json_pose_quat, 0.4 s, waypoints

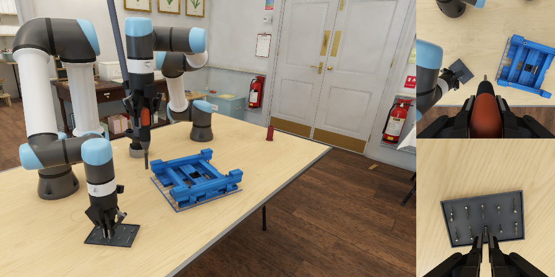R 465 -415 43, -1 1 -100, 86 51 0, 9. L 425 -237 356, 0 0 -100, 0 100 0, 36. Camera 1106 -685 624, -62 69 -38, 73 68 4
{"right": {"position": [0.465, -0.415, 0.043], "rotation": [0.005, -0.493, -0.870, -0.001], "gripper": 0.009}, "left": {"position": [0.425, -0.237, 0.356], "rotation": [0.000, 0.002, -1.000, 0.000], "gripper": 0.036}}

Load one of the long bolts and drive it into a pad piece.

{"right": {"position": [0.465, -0.415, 0.024], "rotation": [0.002, -0.493, -0.870, -0.004]}, "left": {"position": [0.425, -0.237, 0.357], "gripper": 0.001}}
